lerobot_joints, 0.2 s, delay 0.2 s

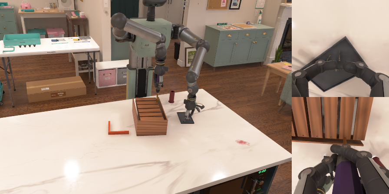R joints 120 23 -118 117 -64 15 8, 466 -95 1010, 5 0 -100, -99 13 -4, 23, tips 0 -11 144, 23 -8 141, 0 30 146, -23 -9 141. L joints 89 6 -126 64 -60 13 -88, 597 103 791, -3 6 -100, 51 -86 -7, 8, tips 0 14 129, 23 -103 129, 0 -12 131, -23 -103 129. Torso joints 757. Base. Camera 1864 -816 1729, -81 36 -46, 38 92 5
{"right_j1.pos": 120.1, "right_j2.pos": 23.4, "right_j3.pos": -117.8, "right_j4.pos": 116.8, "right_j5.pos": -64.4, "right_j6.pos": 15.1, "right_j7.pos": 8.0, "right_grip.pos": 18, "right_thumb_x.pos": 0.0, "right_thumb_y.pos": -10.5, "right_thumb_z.pos": 144.2, "right_index_x.pos": 23.0, "right_index_y.pos": -8.4, "right_index_z.pos": 141.1, "right_middle_x.pos": 0.0, "right_middle_y.pos": 30.3, "right_middle_z.pos": 146.3, "right_ring_x.pos": -23.0, "right_ring_y.pos": -8.6, "right_ring_z.pos": 141.0, "left_j1.pos": 88.7, "left_j2.pos": 6.5, "left_j3.pos": -126.2, "left_j4.pos": 64.2, "left_j5.pos": -60.0, "left_j6.pos": 13.3, "left_j7.pos": -87.9, "left_grip.pos": 7, "left_thumb_x.pos": 0.0, "left_thumb_y.pos": 13.5, "left_thumb_z.pos": 129.1, "left_index_x.pos": 23.0, "left_index_y.pos": -102.6, "left_index_z.pos": 128.9, "left_middle_x.pos": 0.0, "left_middle_y.pos": -12.4, "left_middle_z.pos": 131.1, "left_ring_x.pos": -23.0, "left_ring_y.pos": -102.5, "left_ring_z.pos": 129.3, "t1.pos": 757.0, "forward.pos": 0.0, "left.pos": 0.0, "turn_left.pos": 0.0}

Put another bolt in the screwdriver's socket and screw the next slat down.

{"right_j1.pos": 119.5, "right_j2.pos": 23.2, "right_j3.pos": -118.1, "right_j4.pos": 116.7, "right_j5.pos": -64.2, "right_j6.pos": 14.6, "right_j7.pos": 8.0, "right_grip.pos": 7, "right_thumb_x.pos": 0.0, "right_thumb_y.pos": 14.6, "right_thumb_z.pos": 130.3, "right_index_x.pos": 23.0, "right_index_y.pos": -8.8, "right_index_z.pos": 140.9, "right_middle_x.pos": 0.0, "right_middle_y.pos": -5.4, "right_middle_z.pos": 132.0, "right_ring_x.pos": -23.0, "right_ring_y.pos": -7.6, "right_ring_z.pos": 141.0, "left_j1.pos": 88.7, "left_j2.pos": 6.4, "left_j3.pos": -126.2, "left_j4.pos": 64.1, "left_j5.pos": -60.1, "left_j6.pos": 13.4, "left_j7.pos": -88.0, "left_grip.pos": 7, "left_thumb_x.pos": 0.0, "left_thumb_y.pos": 13.4, "left_thumb_z.pos": 129.1, "left_index_x.pos": 23.0, "left_index_y.pos": -102.6, "left_index_z.pos": 128.8, "left_middle_x.pos": 0.0, "left_middle_y.pos": -11.7, "left_middle_z.pos": 131.1, "left_ring_x.pos": -23.0, "left_ring_y.pos": -102.0, "left_ring_z.pos": 129.3, "t1.pos": 756.6, "forward.pos": 0.0, "left.pos": -0.1, "turn_left.pos": 0.0}
